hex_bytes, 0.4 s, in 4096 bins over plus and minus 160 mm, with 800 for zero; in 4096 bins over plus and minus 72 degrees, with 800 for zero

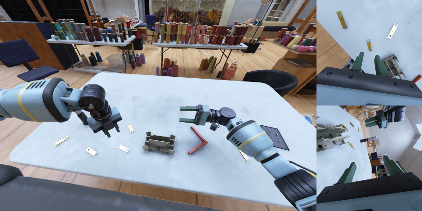R 125 422 358, -99 8 13, -8 -100 1, 80. L -210 432 261, 0 100 0, 80 0 60, 32. Base. Head 7 45. Camera 594, 0 70 71, 100 0 0

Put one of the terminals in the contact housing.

7DA84B96B7987FD7FC4629C54E6AE5803802665B47800800800800800
